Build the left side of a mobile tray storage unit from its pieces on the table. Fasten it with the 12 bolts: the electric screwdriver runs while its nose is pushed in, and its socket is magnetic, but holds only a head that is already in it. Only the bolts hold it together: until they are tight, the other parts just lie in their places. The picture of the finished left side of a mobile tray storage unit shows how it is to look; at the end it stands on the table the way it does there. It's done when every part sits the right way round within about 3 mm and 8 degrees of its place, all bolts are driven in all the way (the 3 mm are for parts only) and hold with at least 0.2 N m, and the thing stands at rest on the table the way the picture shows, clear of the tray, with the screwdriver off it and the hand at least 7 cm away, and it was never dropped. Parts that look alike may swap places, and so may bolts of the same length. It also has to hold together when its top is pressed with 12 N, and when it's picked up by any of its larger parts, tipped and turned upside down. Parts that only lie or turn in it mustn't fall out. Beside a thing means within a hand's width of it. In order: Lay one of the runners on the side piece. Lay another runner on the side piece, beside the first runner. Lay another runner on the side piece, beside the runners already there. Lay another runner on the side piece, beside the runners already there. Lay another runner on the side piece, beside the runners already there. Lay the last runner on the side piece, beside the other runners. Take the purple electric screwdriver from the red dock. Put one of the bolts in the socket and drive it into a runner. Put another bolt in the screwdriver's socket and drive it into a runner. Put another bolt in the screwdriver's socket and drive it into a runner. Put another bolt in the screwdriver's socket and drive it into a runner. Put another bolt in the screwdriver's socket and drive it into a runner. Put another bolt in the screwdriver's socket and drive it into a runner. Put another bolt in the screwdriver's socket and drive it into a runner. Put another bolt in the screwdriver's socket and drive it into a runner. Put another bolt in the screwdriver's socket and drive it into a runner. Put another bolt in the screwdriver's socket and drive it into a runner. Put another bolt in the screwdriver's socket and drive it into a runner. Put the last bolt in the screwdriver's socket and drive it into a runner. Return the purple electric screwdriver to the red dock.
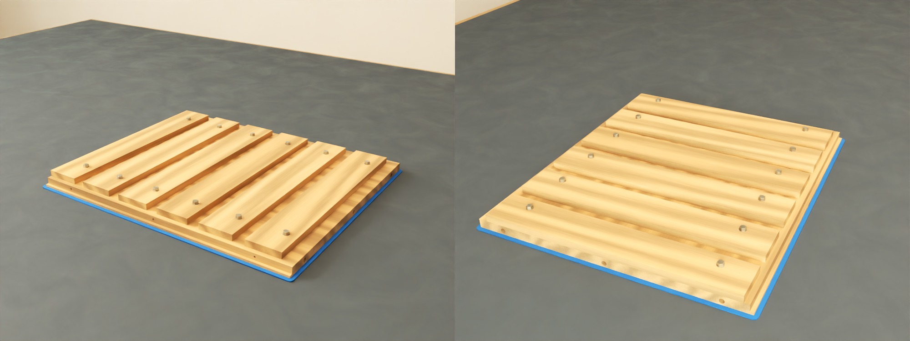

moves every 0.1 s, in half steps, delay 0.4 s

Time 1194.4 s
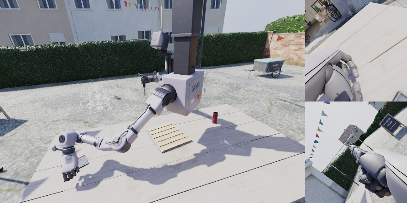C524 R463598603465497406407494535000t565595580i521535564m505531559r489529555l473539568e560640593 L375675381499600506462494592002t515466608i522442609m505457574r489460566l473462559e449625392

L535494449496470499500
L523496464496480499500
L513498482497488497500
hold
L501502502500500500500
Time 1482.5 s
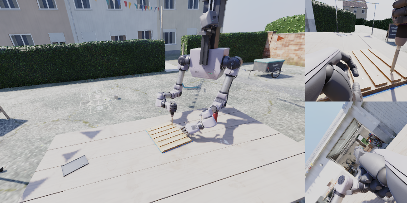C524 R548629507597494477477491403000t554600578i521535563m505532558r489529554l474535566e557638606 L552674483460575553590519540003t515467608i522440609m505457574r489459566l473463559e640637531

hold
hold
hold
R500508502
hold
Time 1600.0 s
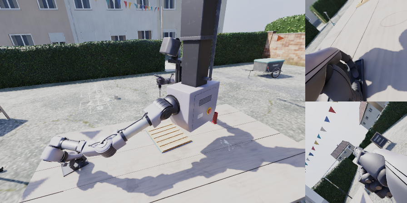C524 R502597587444494418418490557000t556599578i521535563m505532558r489529552l474534564e593646556 L369685411500600500453500412001t516465608i522442609m505456574r489460566l473462560e432622386

Lt500496499i500504499m500500497r500500497
L501504502m500500497r500500497l500500498
Lt500497499i500503499m500500497l500500498
Li500503499m500500497r500500497l500500498
L500506502m500500497r500499497l500500498
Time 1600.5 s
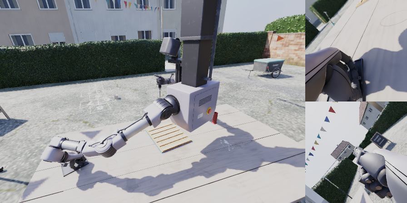C524 R502597587444494418418490557000t556599578i521535563m505532558r489529552l474534564e593646556 L369685411500600500453500412000t516460606i521447607m505456570r489460562l473462557e432622385

Lm500500497l500499498
Li500504499m500500497r500499498l500499498
Lt501497500r500499498l500499498
Lm500499498l500499498
L502504500t501499501i500501500m500499500r500499499l500499499
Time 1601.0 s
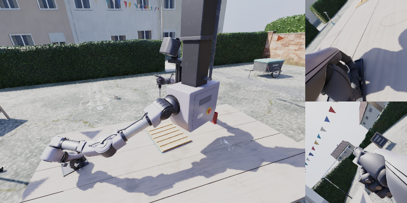C524 R502597587444494418418490557000t556599578i521535563m505532558r489529552l474534564e593646556 L369685411500600500453500412000t516459606i521447607m505456565r488459558l473462553e432622386

L502502500m500500501r500500501l500500501
L502500500m500500502r500500502
L502496500i500502499m500501502l500500502
L500492500t500498500m500500502r500500502l500500501
L500488500i500503498
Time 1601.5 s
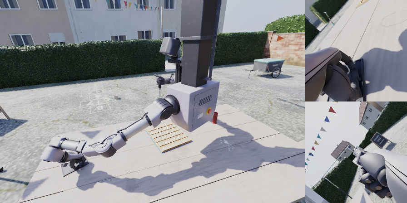C524 R502597587444494418418490557000t556599578i521535563m505532558r489529552l474534564e593646556 L369685411500600500453500412000t516460607i521447608m505456564r488458557l472461552e432622385

L500484500t500497499i500504498
L500478500t501496498m500500499r500500499l500500499
L500474502i500505497m500500498r500499498
L500472500t501495498i500506497m500500497l500499498
L500474500m500499498r500499498
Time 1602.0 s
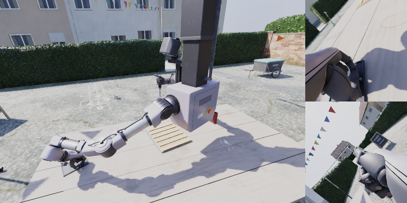C524 R502597587444494418418490557000t556599578i521535563m505532558r489529552l474534564e593646556 L369683411500600500453500412000t516459607i521447608m505456566r488458559l472461553e433620384

L500476500m500499498
L500480500t501496498i500504497
L500488500t501497499i500503498m500501501r500501501l500500501
Lm500501503r500501502l500501502
hold
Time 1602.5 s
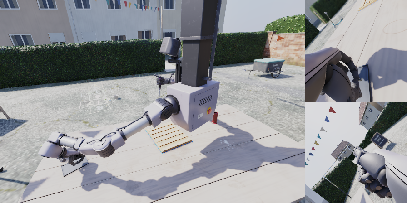C524 R502597587444494418418490557000t556599578i521535563m505532558r489529552l474534564e593646556 L369676411500600500453500412000t516459607i521448609m505455563r488457556l472460551e433616381

Lm500500502r500501502
hold
Lm500500501l500500501
Lt501498499
hold
hold
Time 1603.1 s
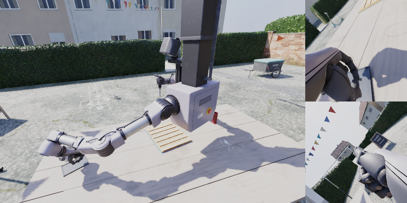C524 R502597587444494418418490557000t556599578i521535563m505532558r489529552l474534564e593646556 L369675411500600500453500412000t516459607i521448609m505456566r488459559l473461553e433615380

hold
hold
hold
hold
hold
hold
hold
hold
Li500504497
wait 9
L500498500
R500492502 L500492500
R500480502e500480500 L500480500e500480500
R500464500e500464498 L498466501
R500452500e502450499 L498454501e500454502
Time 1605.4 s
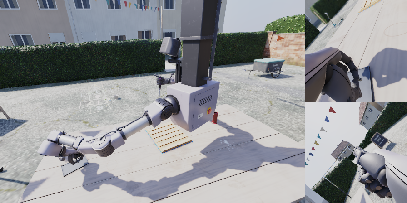C524 R502597587444494418418490557000t556599578i521535563m505532558r489529552l474534564e593646556 L369675411500600500453500412000t516459607i521448609m505456567r488459559l473461554e433615380

R500448500e500446498 L500450502e500446500
R500438500e500436500 L502440500e500436498
R500430500e500426498 L500430500t502498500e500428500
R500428502e503420497 L500428500e501426504
R500428500e504416493 L500430500e500424508
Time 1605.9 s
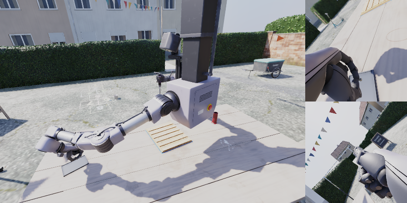C524 R502586587444494418418490557000t556599578i521535563m505532558r489529552l474534564e592637556 L369664411500600500453500412000t516459607i521448609m505456567r488459559l473461554e432606380

R500428500e507410489 L500430500e502420511
R498438500e508412485 L500438502t501497499e501426515
R498442500e508412483 L500444500t501496498i500505496m500500499l500500499e500430516
R498456500e511422482 L500456500t501495498i500506496r500499499e502442519
R498466500e511430480 L500466500m500500498r500499498l500499498e501452521
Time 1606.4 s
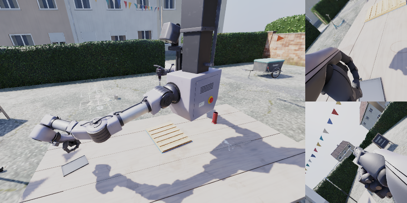C524 R502568587444494418418490557000t556599578i521535563m505532558r489529552l474534564e592622558 L369645411500600500453500412000t517460608i521448609m505456567r488459559l473461554e432589378

R498478500e511444480 L501480502m500500498l500499498e502464519
Re510460484 Lm500499498r500499498e502478517
Re507476487 L500500500m500499498l500500499
hold
Lr500500499
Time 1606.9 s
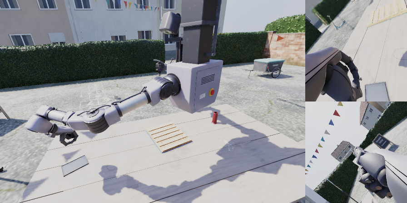C524 R502558587444494418418490557000t556599578i521535563m505532558r489529552l474534564e592610558 L369636411500600500453500412000t517459608i521448609m505456564r488458557l472460552e432577378

hold
Lt500495498
hold
hold
hold
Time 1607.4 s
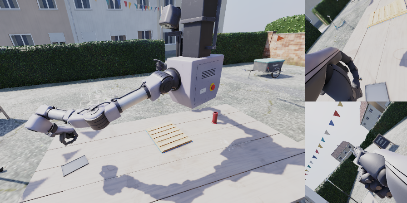C524 R502559587444493418418490557000t556599578i521535563m505532558r489529552l474534564e593607556 L369636411500600500453500412000t517459608i521448609m505455563r488457556l472460551e432576380

hold
hold
hold
hold
R500500500 L501500502
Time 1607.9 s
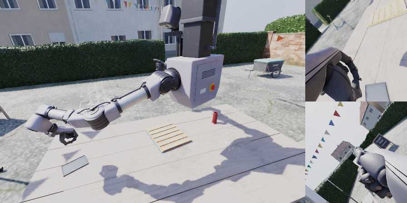C524 R502559587444494418418490557000t556599578i521535563m505532558r489529552l474534564e593607556 L369636411500600500453500412000t516459608i521448609m505455563r488457556l472460551e432576380

R497502497 L506502510499498498500
R493506494500498500500 L513502522498496493500
R492508492 L521504540499492487500
R490508491502498499500 L529506559498490483500
R483510486502496499500 L539512577497486477500
R476514480500494500500 L546516589496484472500
R475520477500494500500 L549516592496484472500
R475522475502494499500 L551516593496484472500
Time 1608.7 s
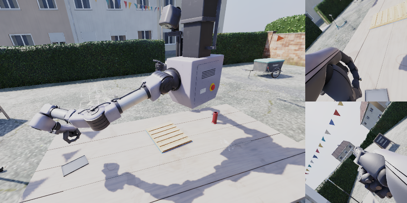C524 R500561585445494417417490555000t556599578i521535563m505532558r489529552l474534564e591609555 L375637421510599498458503409000t516459608i521448609m505455563r488457556l472460551e433578380

R473524475502494499500 L550516590496484472500i499507495
R469526474502494499500 L548516592497484470500
R466528471500492500500 L550516590497482470500
R464528471500492500500 L552516589496482472500
R462530468502492499500 L554518591495484472500
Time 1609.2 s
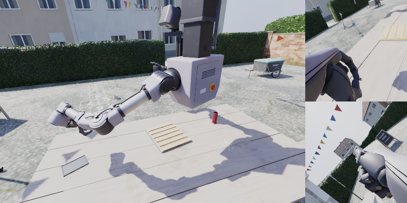C524 R494566580449494414415490551000t556599578i521535563m505532558r489529552l474534564e584612551 L388641442533595497472507404000t516459608i521448609m505455563r488457556l472460551e435590387

R464528471502492499500 L551518593495484472500
R463528473502492499500 L549516594496482472500
R464530471502494500500 L549514592496482472500
R464528469502494499500 L550514588496484472500
R464528469500492498500 L552516589496484472500
